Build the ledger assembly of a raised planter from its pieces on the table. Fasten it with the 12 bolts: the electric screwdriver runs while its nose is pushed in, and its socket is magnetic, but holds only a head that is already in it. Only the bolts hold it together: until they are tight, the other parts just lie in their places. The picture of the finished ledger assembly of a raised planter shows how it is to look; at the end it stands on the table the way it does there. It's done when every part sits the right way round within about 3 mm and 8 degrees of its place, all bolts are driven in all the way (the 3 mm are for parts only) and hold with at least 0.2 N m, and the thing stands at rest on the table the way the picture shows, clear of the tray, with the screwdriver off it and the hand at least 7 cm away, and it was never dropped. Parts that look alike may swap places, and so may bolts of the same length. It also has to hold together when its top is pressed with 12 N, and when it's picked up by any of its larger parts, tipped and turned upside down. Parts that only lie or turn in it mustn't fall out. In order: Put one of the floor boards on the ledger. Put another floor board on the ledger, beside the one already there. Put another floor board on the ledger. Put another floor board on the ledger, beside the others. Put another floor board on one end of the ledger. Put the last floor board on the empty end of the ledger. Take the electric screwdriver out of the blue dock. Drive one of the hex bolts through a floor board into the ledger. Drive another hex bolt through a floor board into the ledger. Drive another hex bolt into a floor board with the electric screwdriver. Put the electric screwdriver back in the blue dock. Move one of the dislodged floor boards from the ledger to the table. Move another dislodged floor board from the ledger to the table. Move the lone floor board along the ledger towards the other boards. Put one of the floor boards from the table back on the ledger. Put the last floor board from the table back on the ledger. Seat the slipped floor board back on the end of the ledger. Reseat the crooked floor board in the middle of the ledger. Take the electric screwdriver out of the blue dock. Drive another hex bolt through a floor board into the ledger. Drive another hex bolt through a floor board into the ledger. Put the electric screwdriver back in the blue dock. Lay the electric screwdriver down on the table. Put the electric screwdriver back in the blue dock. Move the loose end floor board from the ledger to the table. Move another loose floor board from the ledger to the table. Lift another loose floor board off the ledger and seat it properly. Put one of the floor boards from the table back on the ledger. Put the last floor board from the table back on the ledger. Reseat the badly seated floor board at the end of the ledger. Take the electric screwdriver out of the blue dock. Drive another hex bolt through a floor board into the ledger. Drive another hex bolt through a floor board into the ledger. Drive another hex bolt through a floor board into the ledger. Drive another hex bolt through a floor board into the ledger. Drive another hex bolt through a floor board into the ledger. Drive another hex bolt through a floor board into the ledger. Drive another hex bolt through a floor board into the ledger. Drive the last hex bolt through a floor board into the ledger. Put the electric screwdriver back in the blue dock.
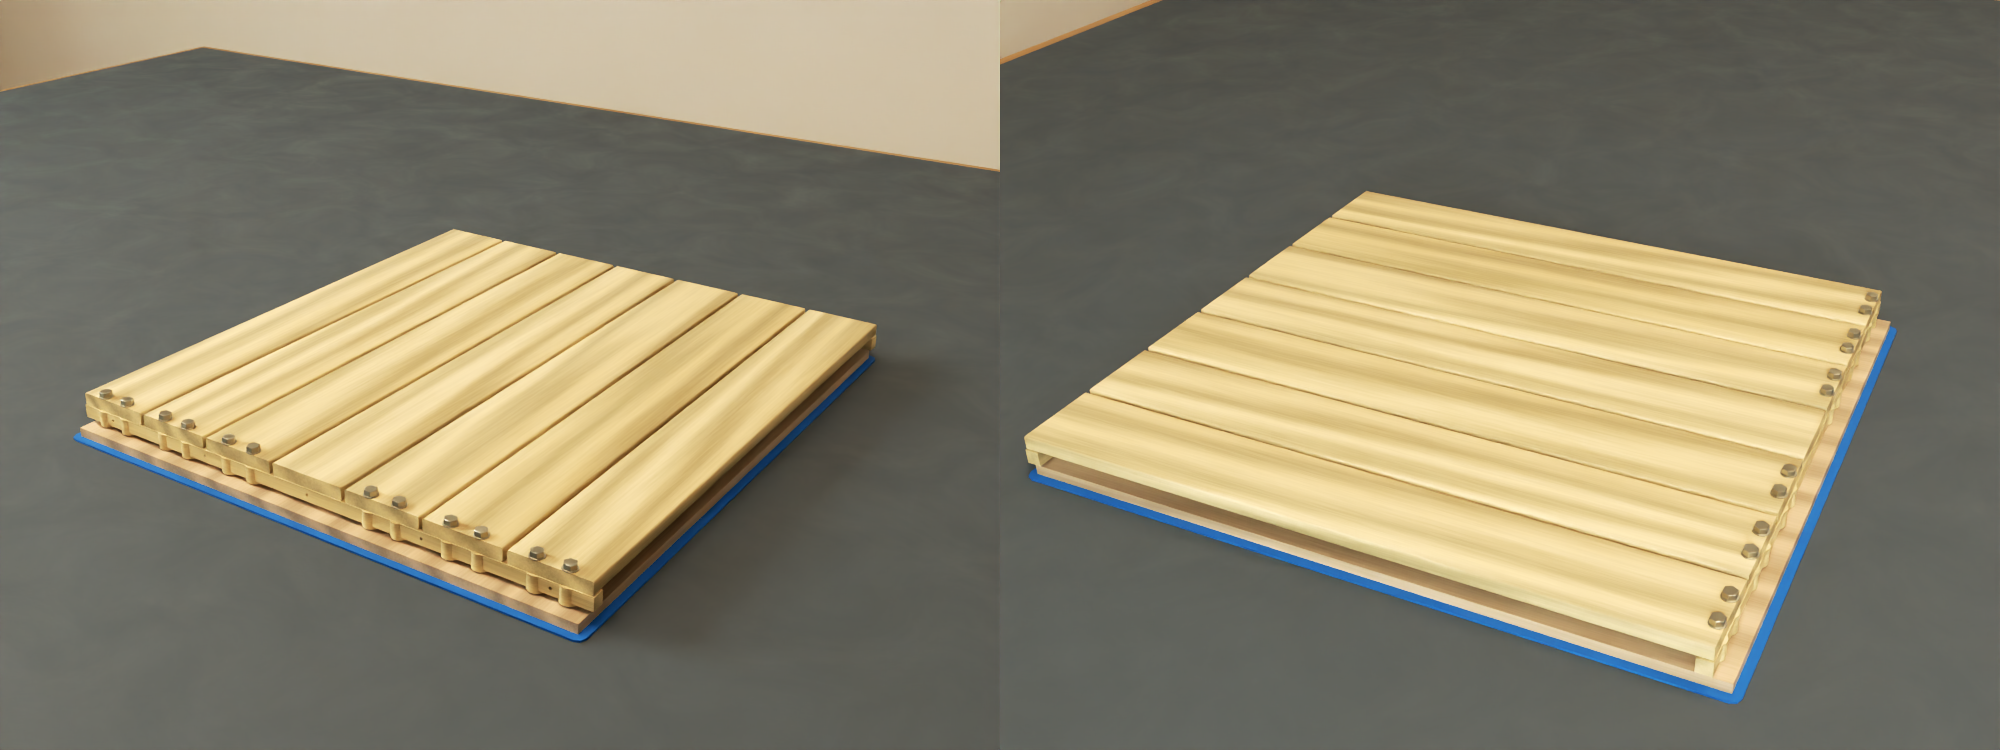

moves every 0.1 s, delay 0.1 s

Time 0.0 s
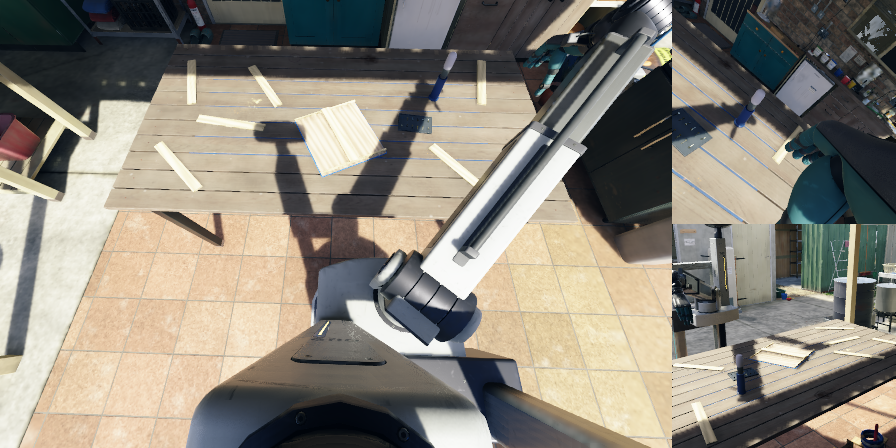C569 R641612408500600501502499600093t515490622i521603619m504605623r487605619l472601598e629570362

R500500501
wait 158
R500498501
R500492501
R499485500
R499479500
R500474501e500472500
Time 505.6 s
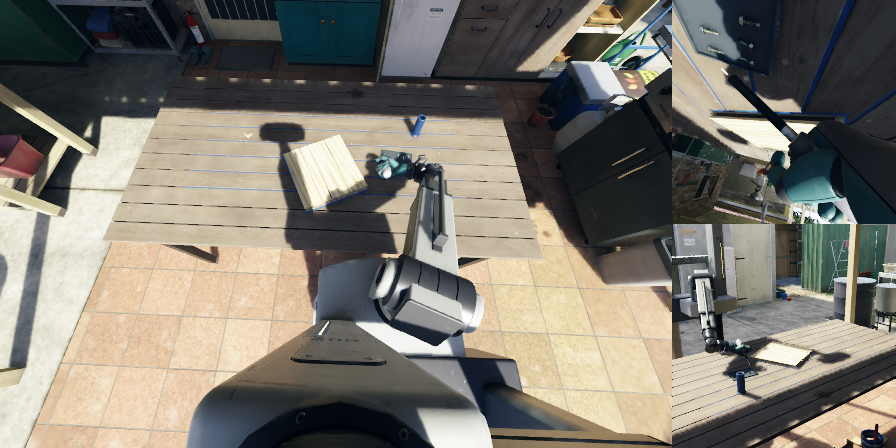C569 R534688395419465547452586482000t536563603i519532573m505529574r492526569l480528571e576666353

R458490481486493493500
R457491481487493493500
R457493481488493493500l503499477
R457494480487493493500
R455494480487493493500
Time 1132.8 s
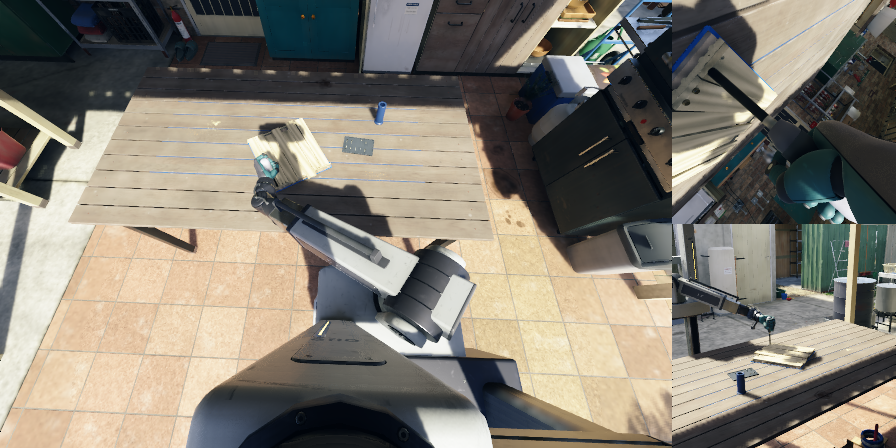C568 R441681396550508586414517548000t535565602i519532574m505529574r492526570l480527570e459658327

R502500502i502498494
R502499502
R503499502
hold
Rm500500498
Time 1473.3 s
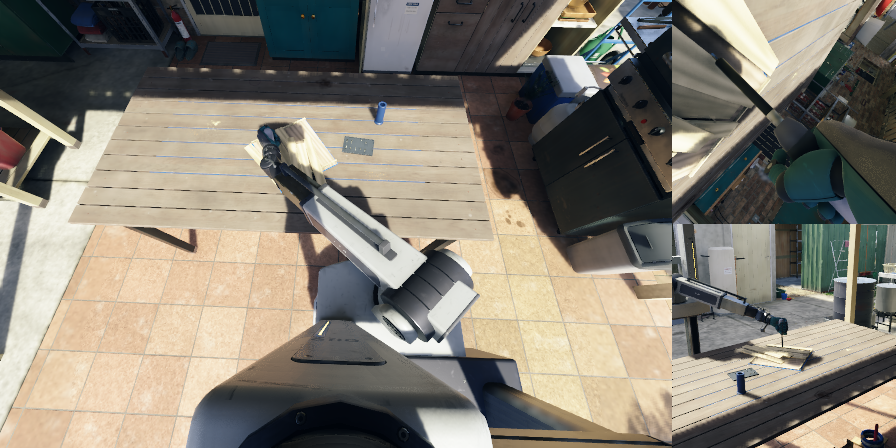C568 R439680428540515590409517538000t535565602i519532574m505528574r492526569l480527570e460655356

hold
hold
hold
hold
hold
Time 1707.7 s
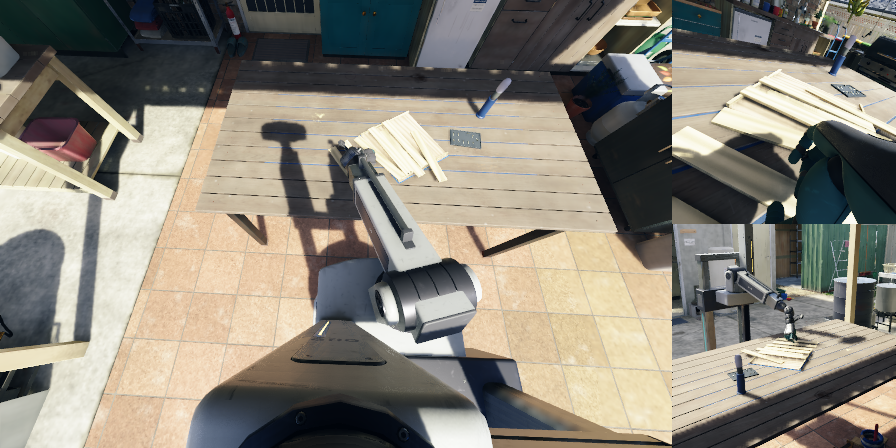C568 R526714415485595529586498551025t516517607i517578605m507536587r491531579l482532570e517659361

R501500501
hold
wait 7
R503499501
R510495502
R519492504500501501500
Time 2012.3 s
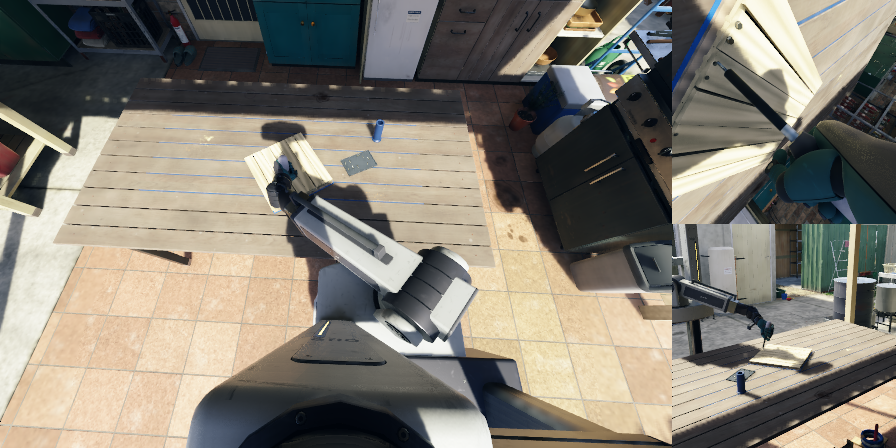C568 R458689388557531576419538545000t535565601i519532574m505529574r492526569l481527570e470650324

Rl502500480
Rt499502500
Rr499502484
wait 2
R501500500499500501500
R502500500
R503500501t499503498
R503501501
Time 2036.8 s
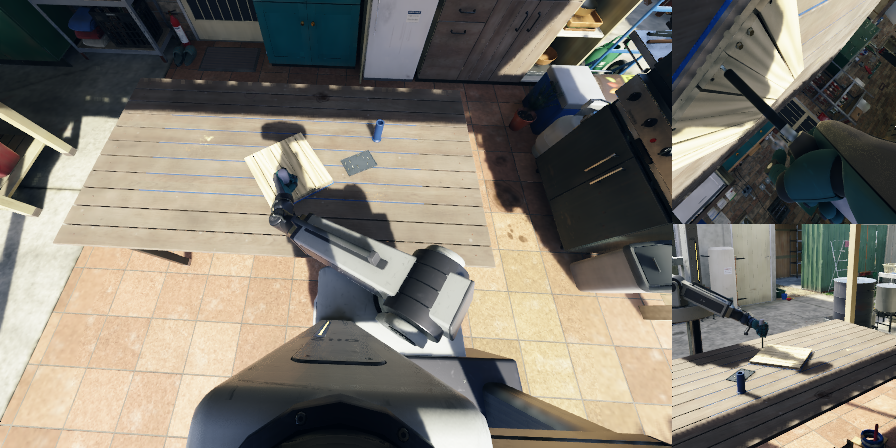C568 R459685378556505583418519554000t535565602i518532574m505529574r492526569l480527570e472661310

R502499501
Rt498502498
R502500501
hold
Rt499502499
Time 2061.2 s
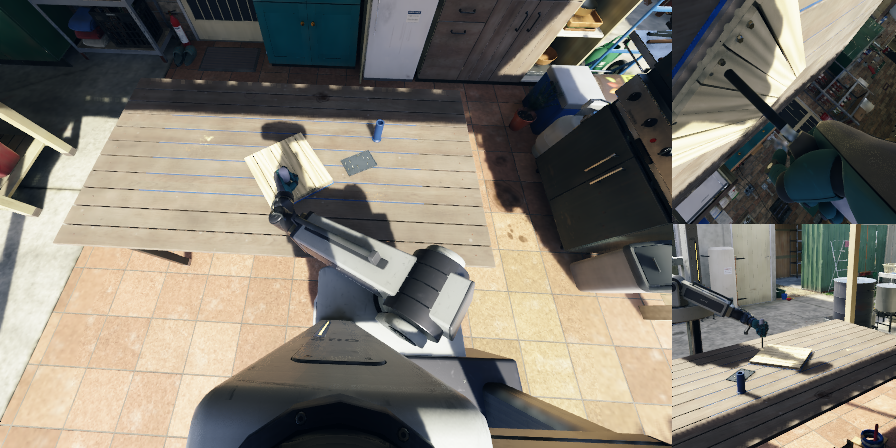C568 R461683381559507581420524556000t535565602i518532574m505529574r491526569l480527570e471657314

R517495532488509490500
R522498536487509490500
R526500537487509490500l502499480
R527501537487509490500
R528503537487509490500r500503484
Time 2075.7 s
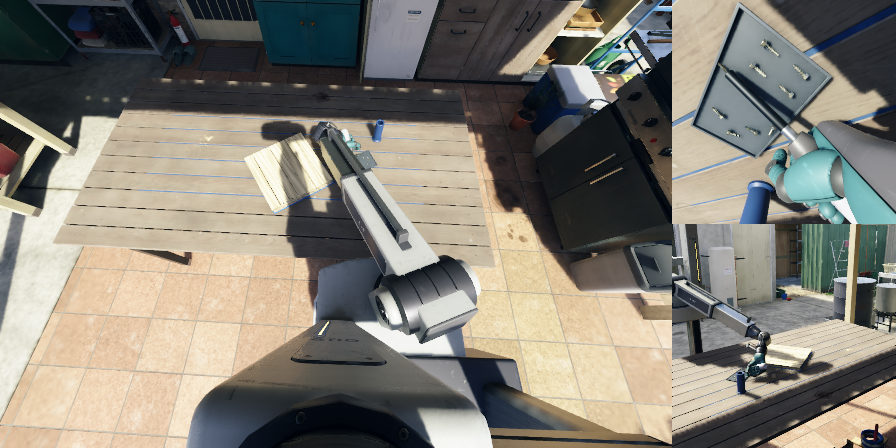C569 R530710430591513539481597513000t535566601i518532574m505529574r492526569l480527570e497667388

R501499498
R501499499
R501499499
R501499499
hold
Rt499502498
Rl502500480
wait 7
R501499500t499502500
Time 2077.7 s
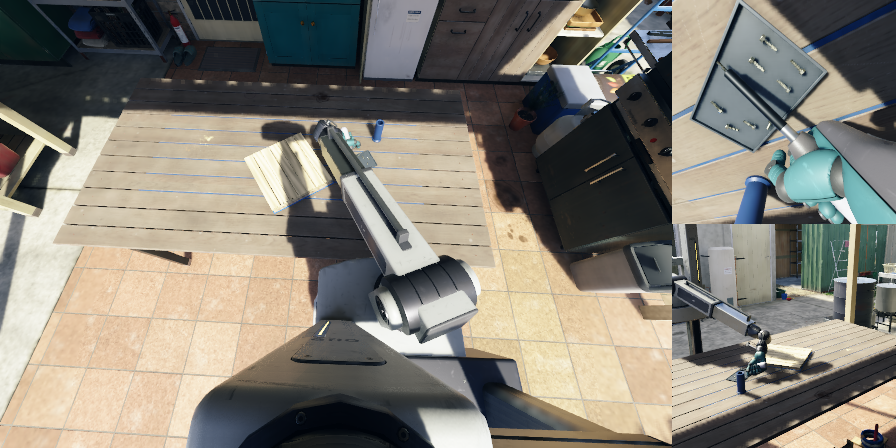C569 R530708432591513540481597512000t535565602i518532574m505529574r492526569l480527570e496665390

R502497507
hold
Rt498502498
Rl502500480
hold
hold
Rt499502499
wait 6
R498497499500500501500
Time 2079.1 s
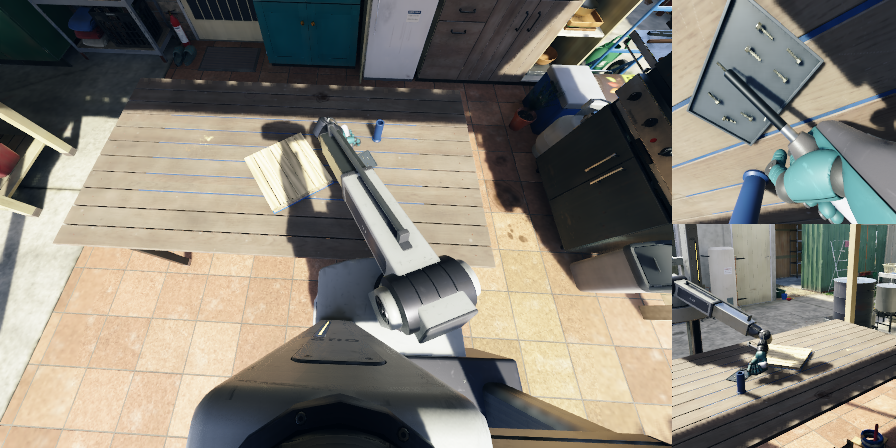C569 R530707434591513540481597512000t535565601i518532574m505529574r492526569l480527570e497664391

R492492497502499503500
R485487494503497506500
R478485490504496508500
R472485487505496508500
R465486485506495509500
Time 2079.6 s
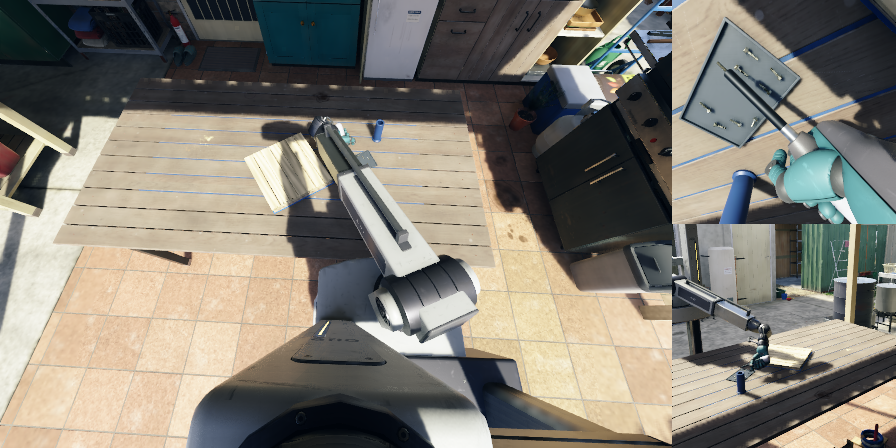C569 R520701429587519546471594518000t535565601i518532574m505529574r492526569l480527570e492657383

R461486483506495510500
R458488481506495510500
R458490479506495509500
R459490477506495509500
R459490475506495509500
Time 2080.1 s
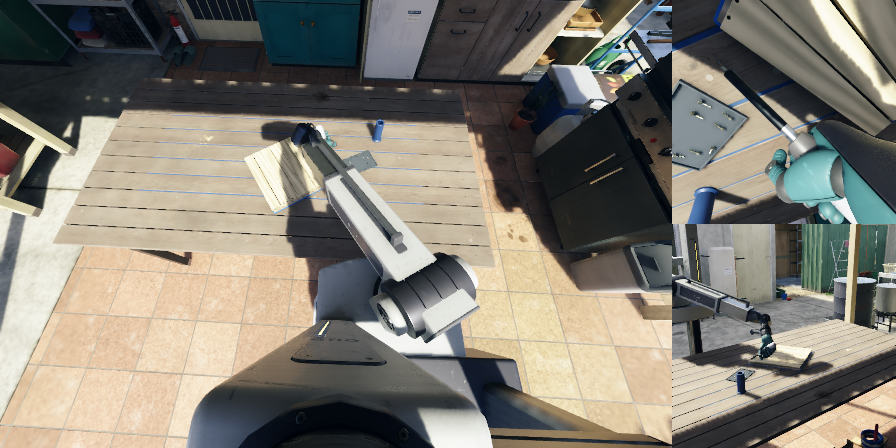C569 R497695419578526557454585525000t535565601i518532574m505529574r492526569l480527570e481650366

R460490474505495509500
R461491474505495509500
R460491475506495510500
R461491474506495509500
R462492472505495509500
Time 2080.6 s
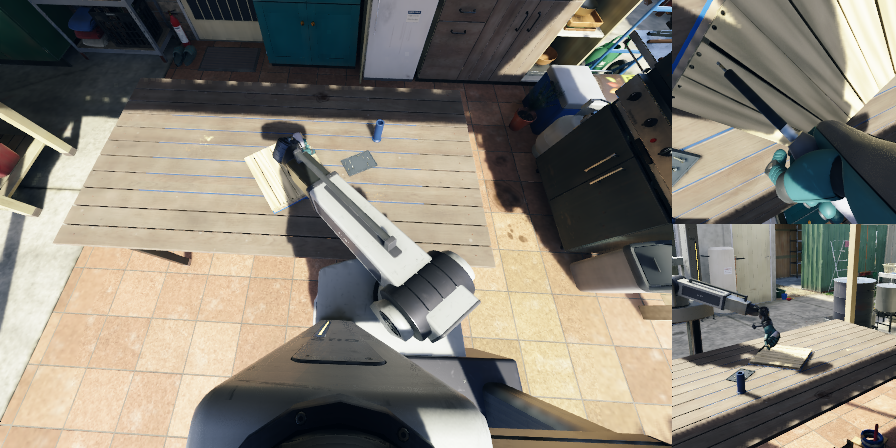C569 R474691405568531567438573529000t535565601i518532574m505529574r492526569l480527570e471646347

R464493470505495509500
R465494469505495509500
R465494469506495510500t500502499
R466495469506495510500
R467495469506495509500
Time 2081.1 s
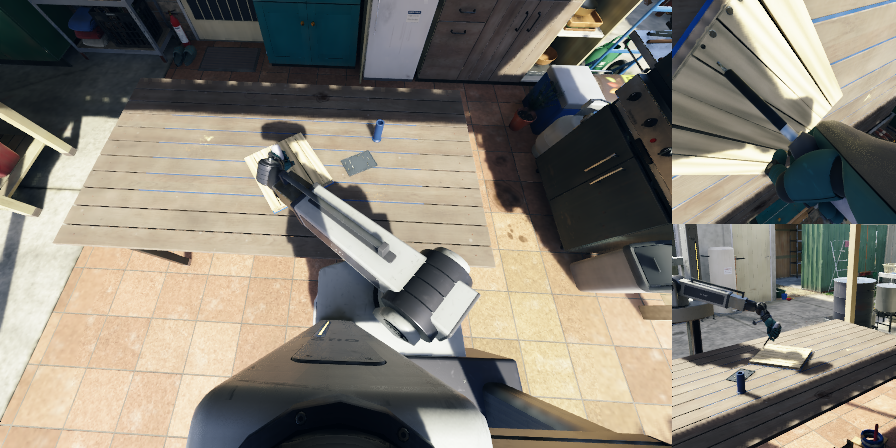C569 R453687388555533576424558530000t536565602i519532574m505529574r492526569l480527570e464645328

R469496470506495509500t499503499
R473498471505495510500
R479500475505495509500
R484502479505495508500
R489504484504496507500
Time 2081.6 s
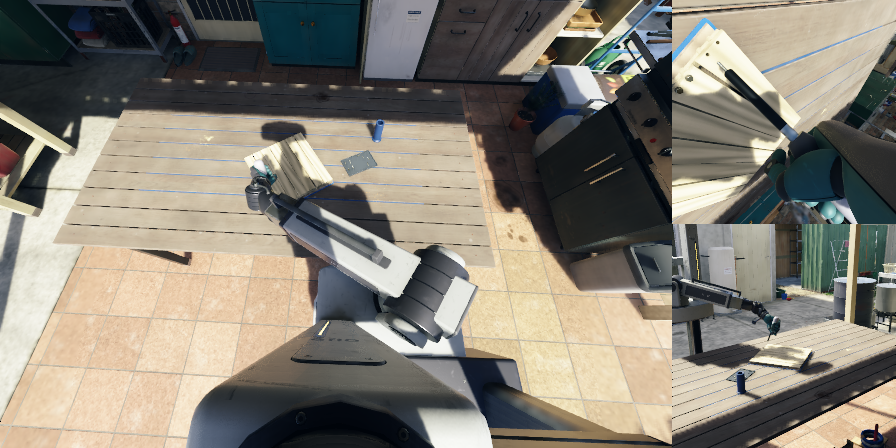C569 R439690377543532584414542528000t536565602i519532574m505529574r492526569l480527570e460650316

R493504489502497505500
hold
hold
R501500501
Rt498502499
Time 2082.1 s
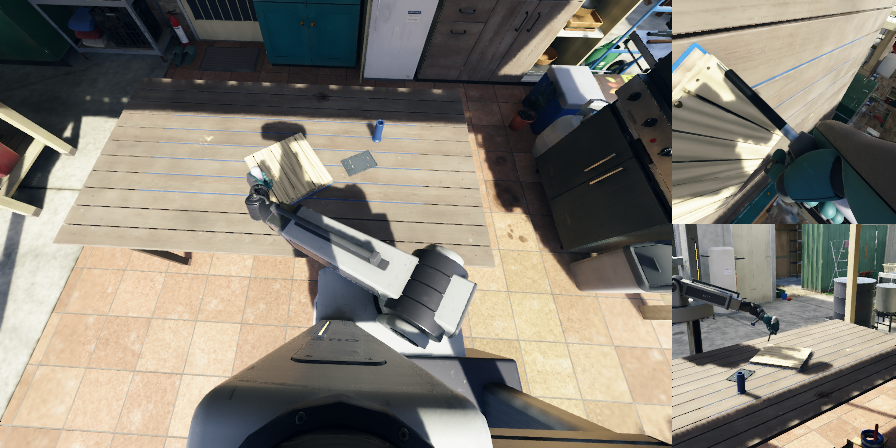C569 R436691374540532586411538527000t535565602i519532574m505529574r492526569l480527570e461652312

hold
hold
Rr499502484
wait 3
R503501501t499502498
R504502501
R505502501
R505502501
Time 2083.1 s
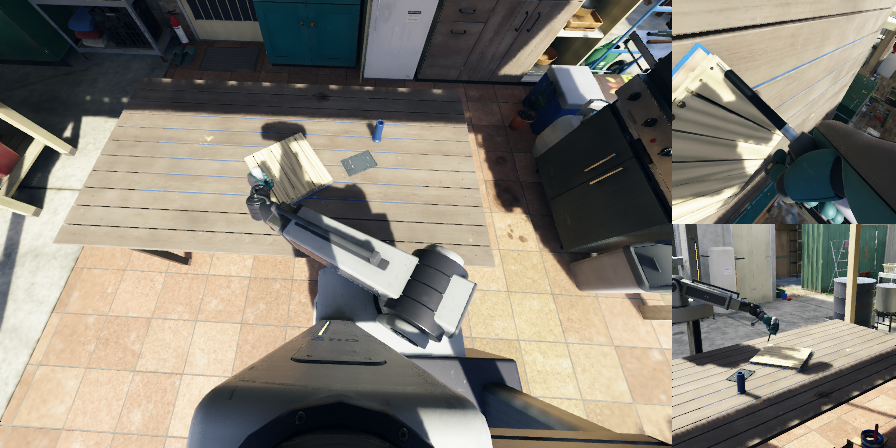C569 R438692374539532586411538527000t535565601i519532574m505529574r491526569l480527570e462653312

R503502502
Rl502499480
R500501502
hold
hold
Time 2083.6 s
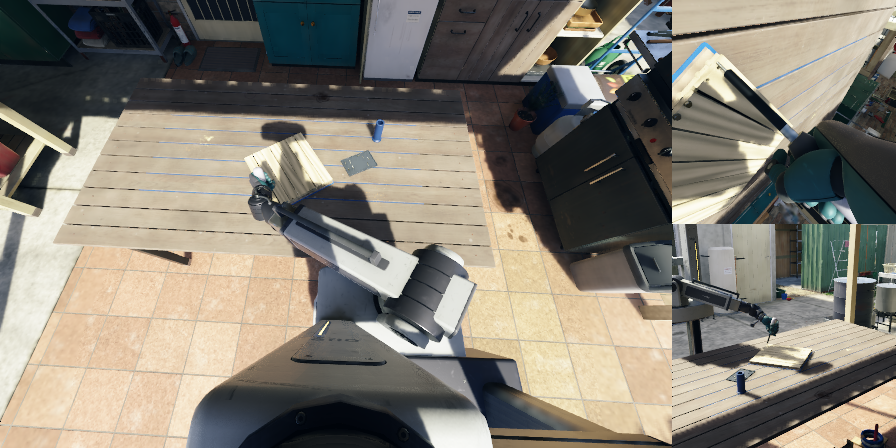C569 R438693374540532586411538527000t535565601i519532574m505529574r491526569l480527570e462654313

R500500501t499502500r500503484l502500480
R500501501
hold
R500500501
R500500501
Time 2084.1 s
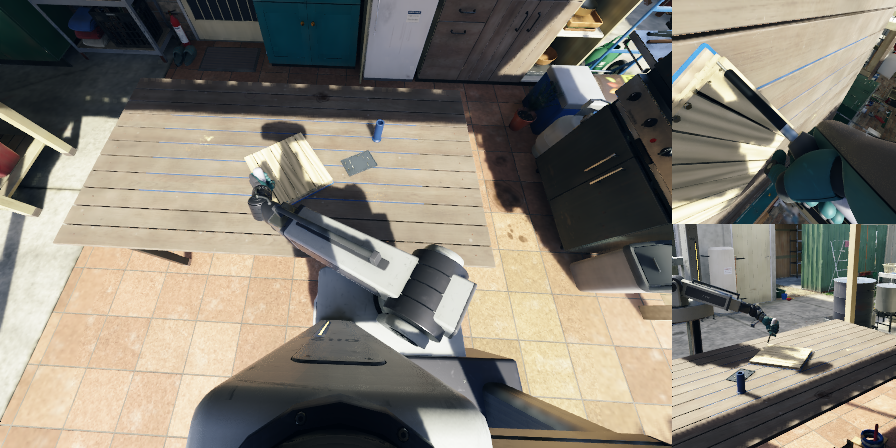C569 R438693374540532586411538527000t536565602i519532574m505529574r492526569l480527570e461654313

R500501501l503500480
Rt498503498
R501500502
R501500502
hold
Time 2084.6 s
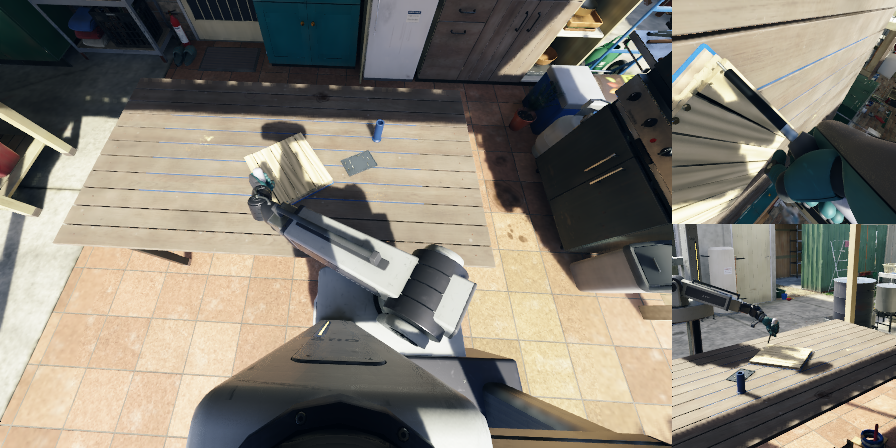C569 R437694375540532586411538527000t535565602i518532574m505529574r492526569l481527570e461655313

R500500501
hold
R501500501l502500480
hold
hold
hold
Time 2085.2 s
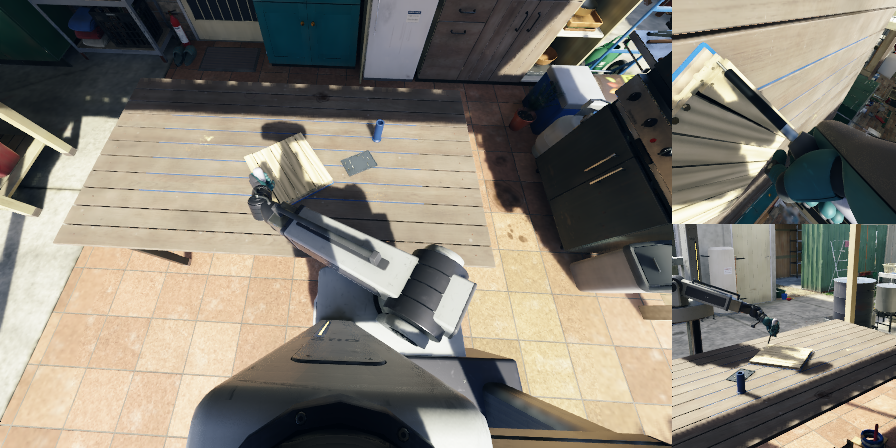C569 R437694375540532586411538527000t535565602i518532574m505529574r492526569l480527570e461655314

R500497501
R500495501
R500495499t499502498
R500495498500500500500
R499495497
R499496497t499502499
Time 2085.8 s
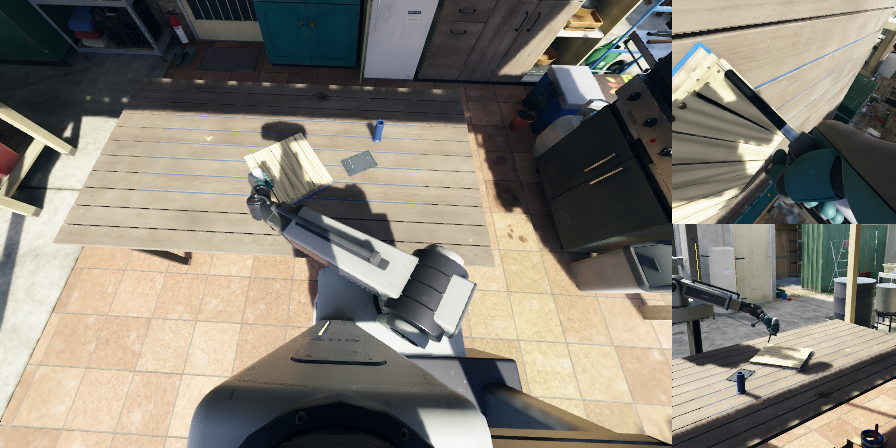C569 R437692374540532586411538527000t535566601i518532574m505529574r492526569l480527570e461653313

R500498498
hold
Rl502499480
hold
Rr499502484
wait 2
Rl502500480
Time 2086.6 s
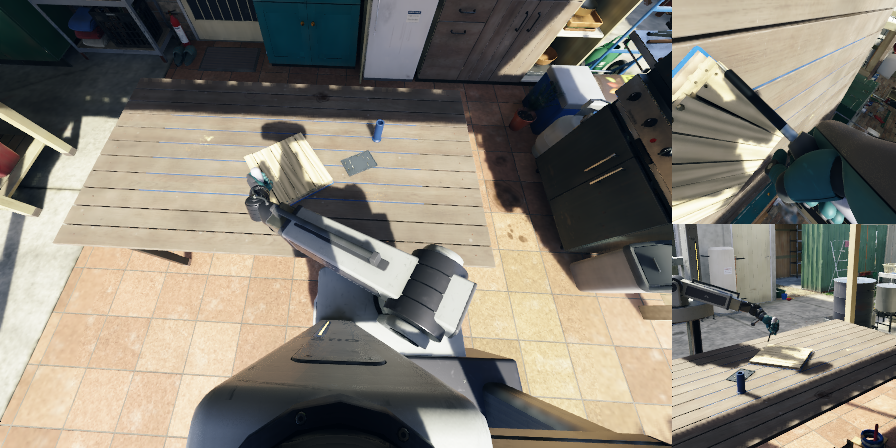C569 R436691373540532586411538527000t535565601i518532574m505529574r491526569l480527570e460653312

Rt499502500
R501500503
R501501505
R501502506
R501502506
R502502505t499502498l503500480
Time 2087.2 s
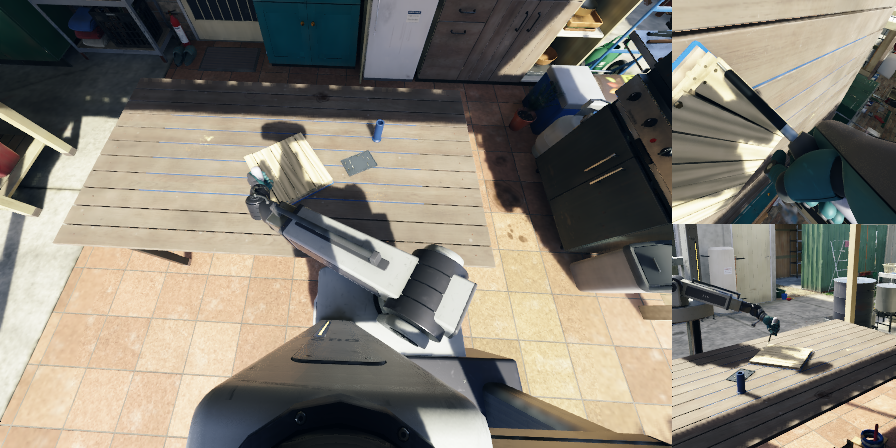C569 R436692376540532586411538527000t535565603i518532574m505529574r491526568l480527570e460654314

R502502503
R501500501t499503498
Rr500503484
hold
hold
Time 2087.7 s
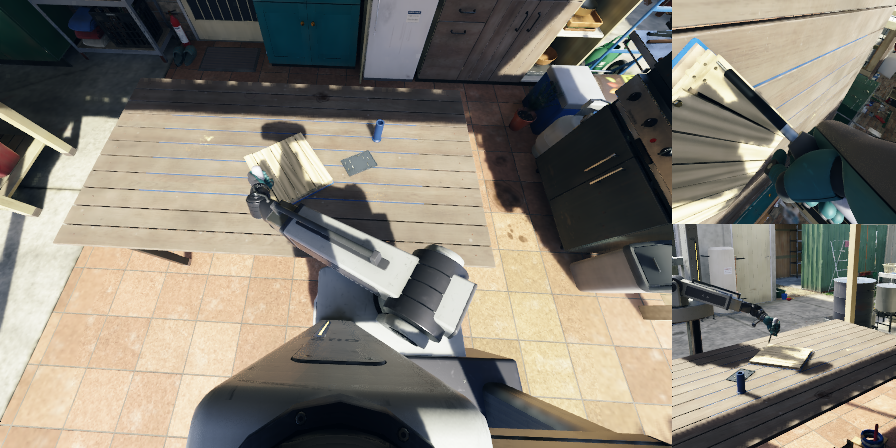C568 R434690378539533586411538526000t535565602i518532574m505529574r492526568l480527570e458651317

Rl502500480
hold
hold
R502499501
R502498501
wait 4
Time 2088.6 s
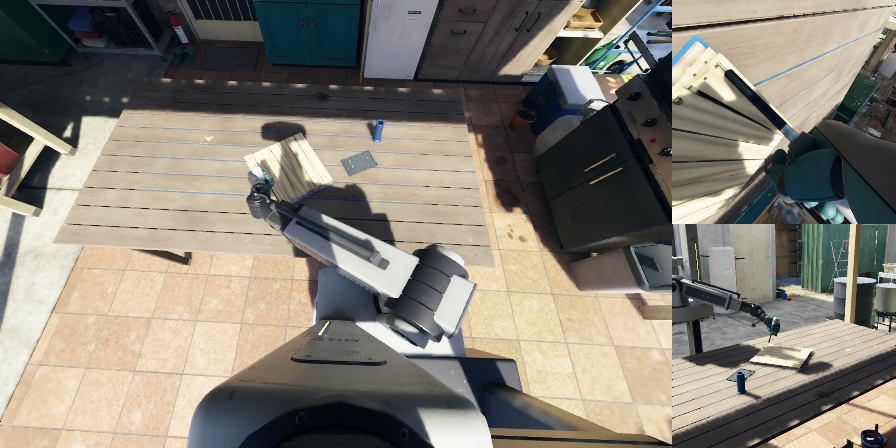C569 R437692376540532586411538527000t535565602i518532574m505529574r492526569l480527570e460653314

Rt499502499
hold
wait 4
R502499501
R503499502
R503500502
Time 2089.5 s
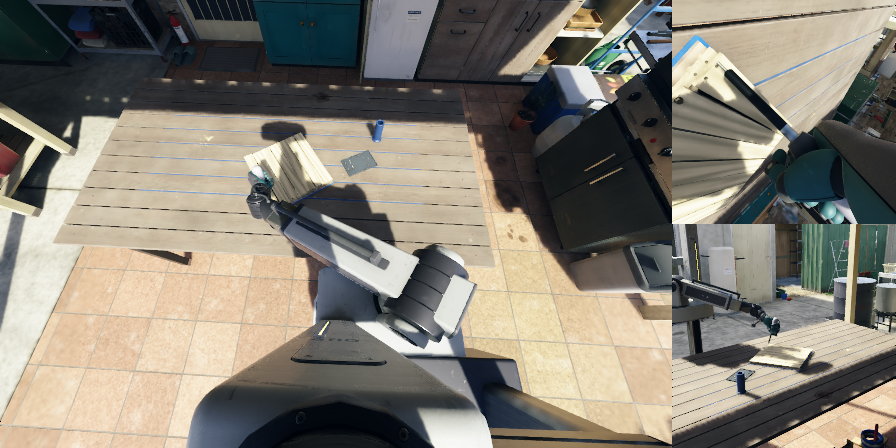C569 R437692376540532586411538527000t535565602i518532574m505529574r492526569l480527570e461653314

R502501502
hold
R500500502
R500501503
hold
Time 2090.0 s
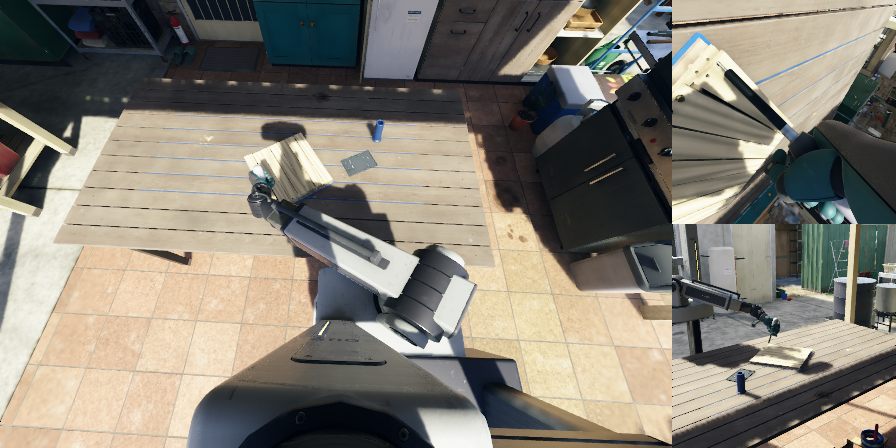C568 R434690379539532586411538526000t535565602i518532574m505529574r492526569l480527570e458651318

R501500503t498502499
Rr499502484
R502496496505500502500
R504491488512500503500
R506490483515500504500
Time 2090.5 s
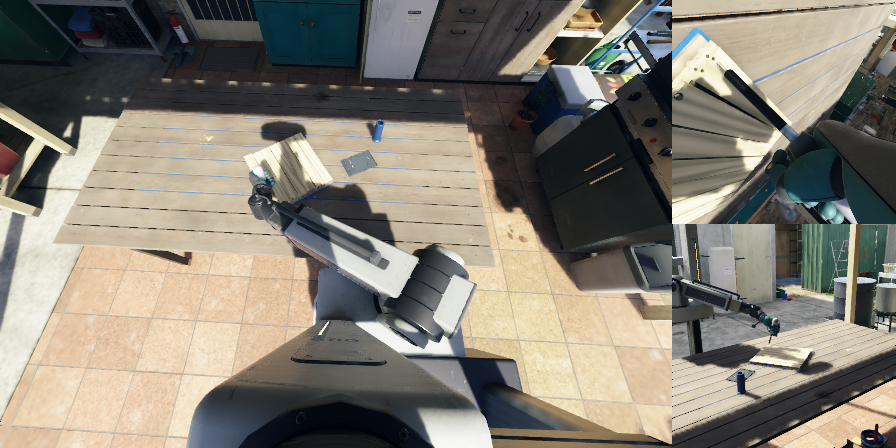C569 R440685377539525589411534530000t535565602i518532574m505529574r491526569l480527570e464650314

R506491483515500504500
R505492484514500504500t499502499
R504494486513500504500
R503497492509500502500
R501500498
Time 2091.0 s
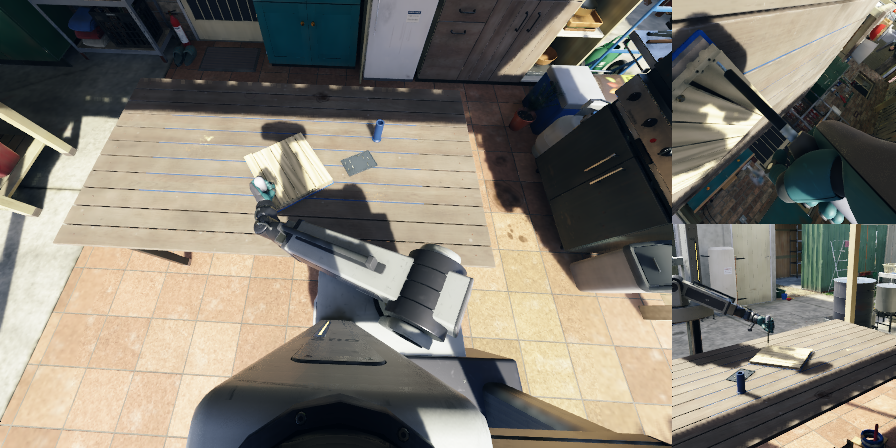C569 R440687367538505593409519536000t535565602i518532574m505529574r491526568l480527570e466663301

Rr500503484
hold
R502500501
R502500502
hold
hold
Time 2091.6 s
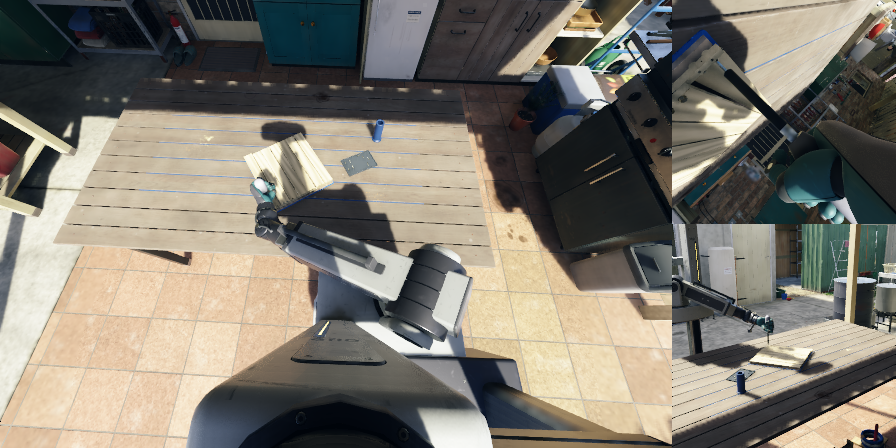C569 R440687367538505592409520536000t535565602i518532574m505529574r492526568l480527570e465664301

hold
hold
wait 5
Rt499502498
hold
hold
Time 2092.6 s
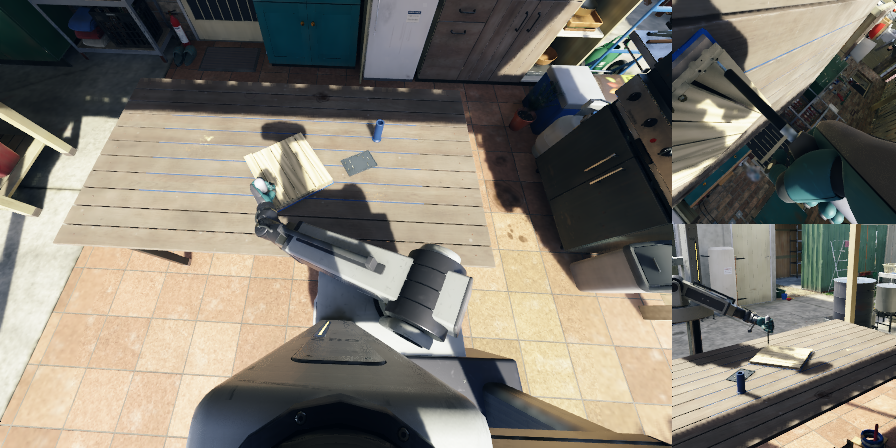C569 R440687367538505592409520536000t535565601i518532574m505529574r492526568l480527570e465664301

hold
hold
Rt499501500
Rr499503484
hold
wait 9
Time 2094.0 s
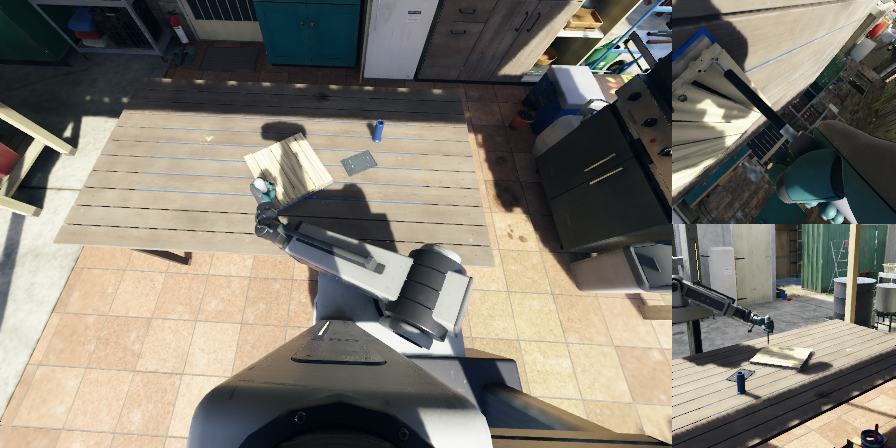C569 R440687367538505592409520536000t535565602i518532574m505529574r491526568l480527570e465664301

hold
Rt499502499
hold
hold
hold
hold
Rr500503484
hold
hold
hold
hold
Rt499503499
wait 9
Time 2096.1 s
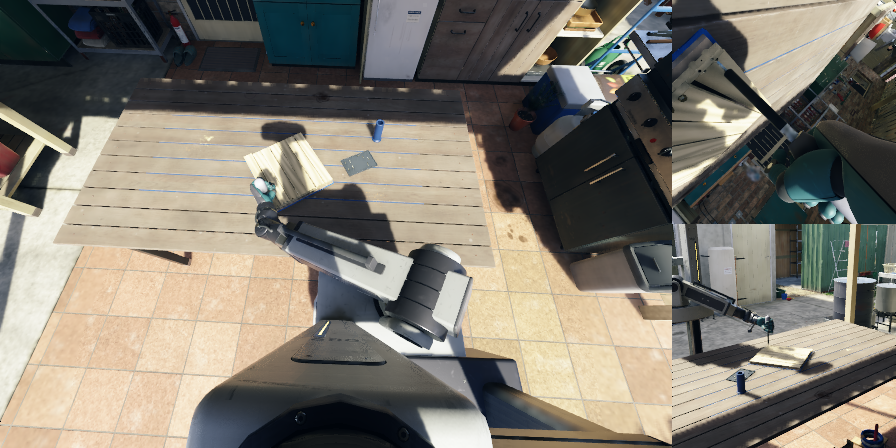C569 R440687367538505592409520536000t535565602i518532574m505529574r492526568l480527570e465664301

R501499502
hold
R501500502
R500500502t499502498r499503484l503500480
R500499502
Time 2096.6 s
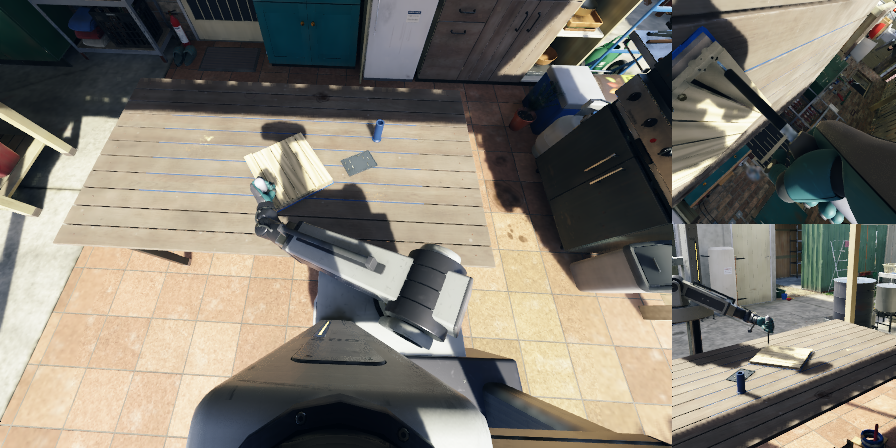C569 R440687368538505592409520536000t535565602i518532574m505529574r492526568l480527570e465664302

R500499502499500501500
Rt499502499
Rl502500480
hold
hold
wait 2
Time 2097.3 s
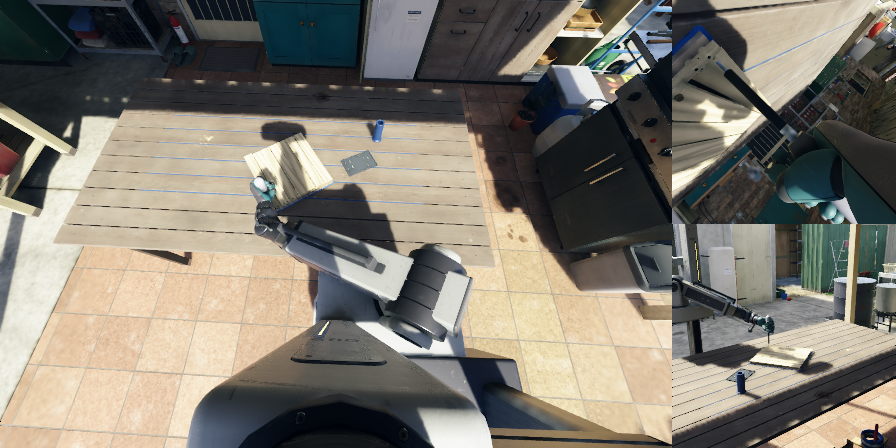C569 R440687368538505592409519536000t535565601i518532574m505529574r491526568l480527570e465664302

hold
hold
hold
hold
Rt499502500
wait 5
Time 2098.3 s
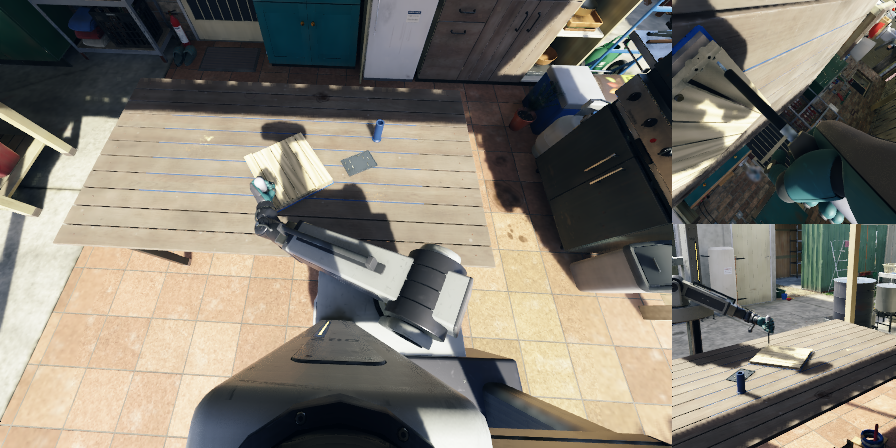C569 R440687368538505592409519536000t536565603i518532574m505529574r491526568l480527570e465664302

Rt498502498
hold
hold
hold
Rt499502499r500503484
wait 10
Rt499503499l502499481
hold
hold
hold
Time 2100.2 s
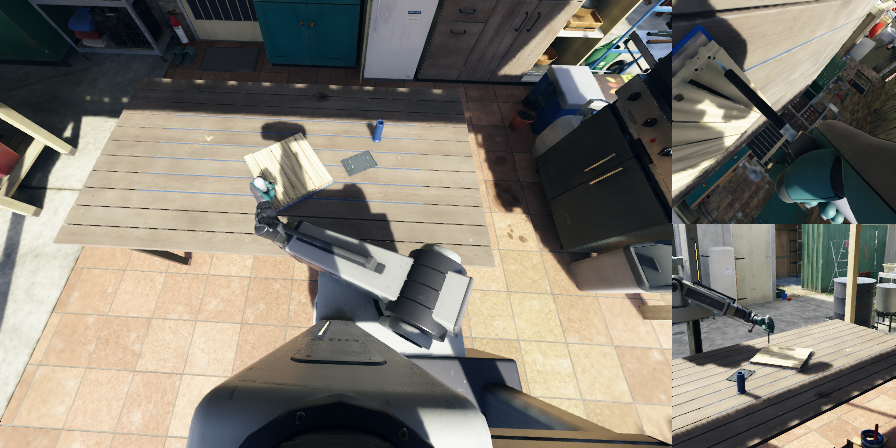C569 R440687368538505592409519536000t535565602i518532574m505529574r492526568l480527570e465664302

hold
hold
Rt499502498
hold
Rr499503484
hold
Rl502500480
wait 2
R501499501
hold
R502499500t499502500l503500480
hold
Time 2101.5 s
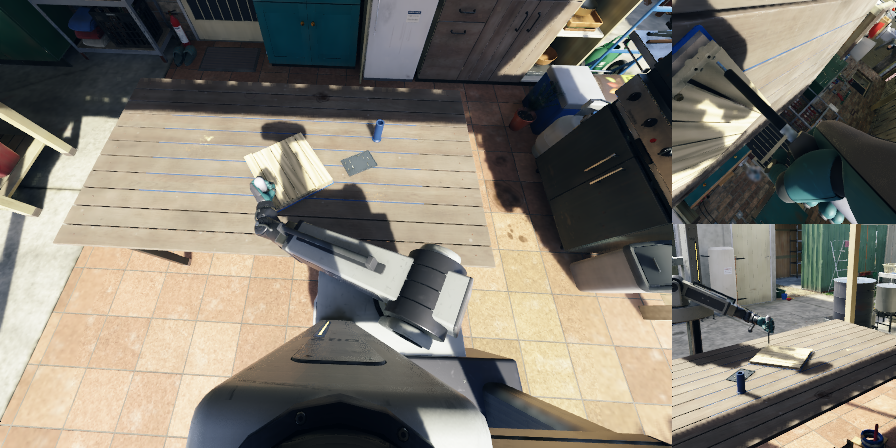C569 R440687368538505592409519536000t535565602i518532574m505529574r492526568l480527570e465664302

R502499500
R502499499
hold
R501499500
Rl502500480
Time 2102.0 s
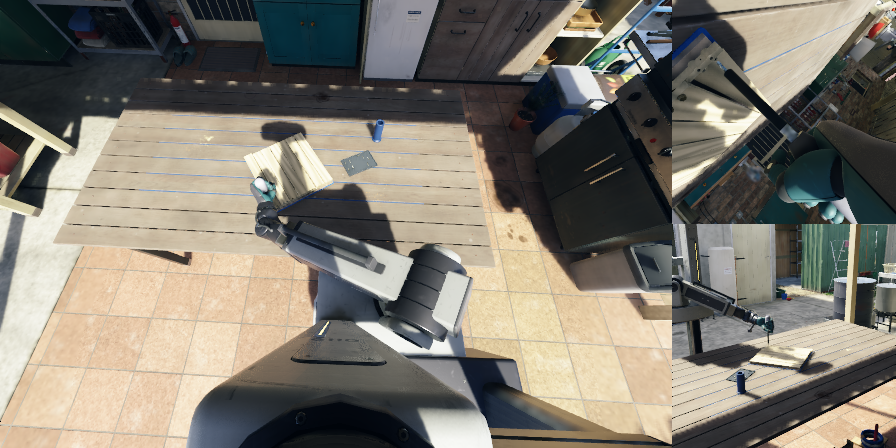C569 R440687367538505592409519536000t536565602i518532574m505529574r492526568l480527570e466664301

Rt499502498
hold
Rl502500481
hold
hold
hold
hold
Rt498502499
hold
hold
hold
Rt499502499r500503484
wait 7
Rl502500480
hold
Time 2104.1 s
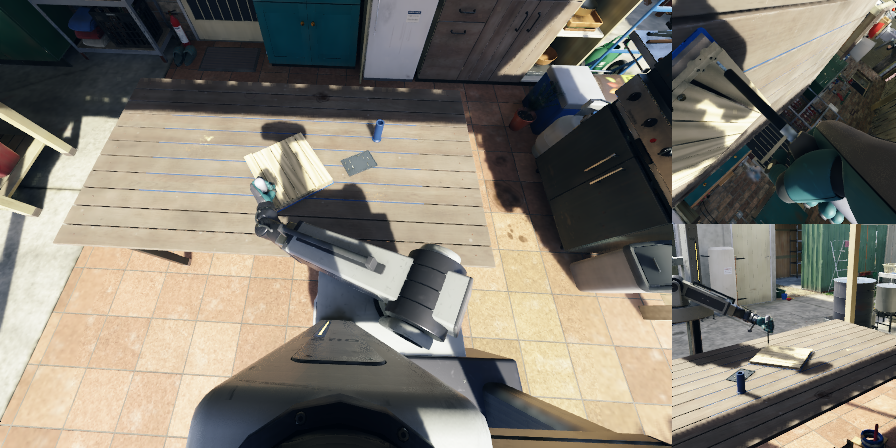C569 R440687367538505592409519536000t535565602i518532574m505529574r492526568l480527570e466663301

hold
hold
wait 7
Rr499502484
hold
hold
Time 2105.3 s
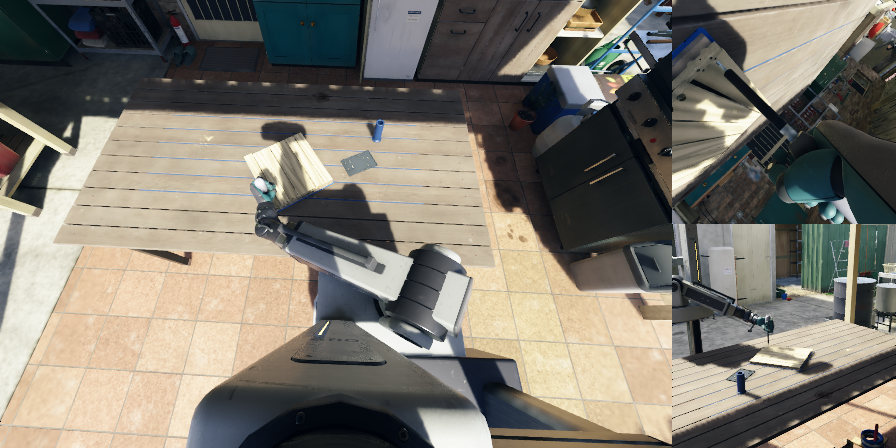C569 R440687367538505592409519536000t535565602i518532574m505529574r491526568l480527570e466663301

hold
hold
Rl503500480
hold
hold
hold
Rl502500480
Rt499503499r500503484
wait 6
Rt499502498
hold
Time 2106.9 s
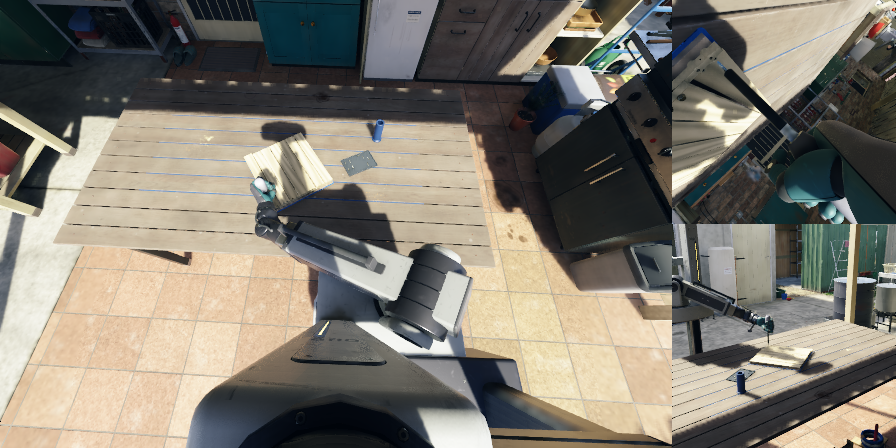C569 R440687367538505592409519536000t535565602i518532574m505529574r492526568l480527570e466663301

hold
Rt499502499
hold
Rr499503484
hold
hold
hold
Rl502500481
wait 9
